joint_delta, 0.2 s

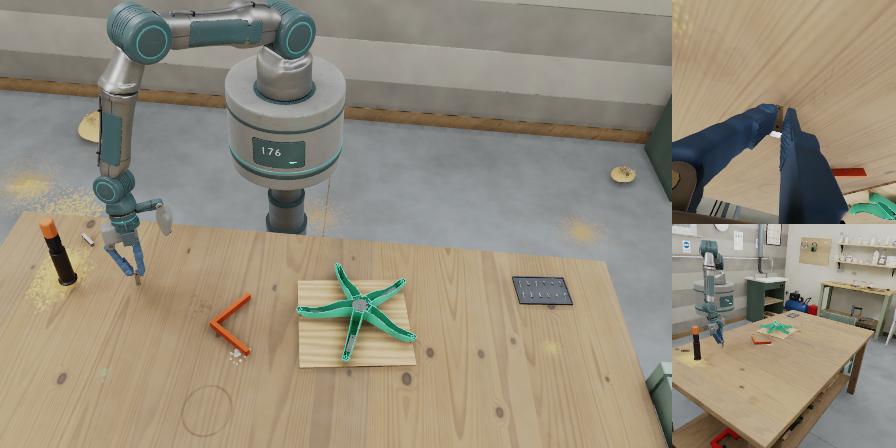R joints 44 69 96 60 19 -127, 478 -331 53, 25 14 -96, -44 90 2, 10. Torso joints 368. Base. Camera 1497 188 1283, -71 -1 -70, -7 100 6

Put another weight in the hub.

R500494503493502507495
